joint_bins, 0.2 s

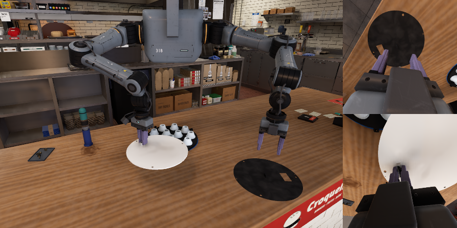R joints 76 30 -106 102 -70 -16 14, 410 -131 111, 1 0 -100, 55 84 0, 11. L joints 74 55 -91 80 -70 -6 86, 524 397 149, 6 -4 -100, -46 -89 0, 62. Torso joints 494. Base. Camera 1249 25 597, -92 -3 -38, -3 100 0

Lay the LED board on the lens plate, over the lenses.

129 125 125 133 128 127 108 0 128 128 128 128 128 128 128 167 128 128 128 128
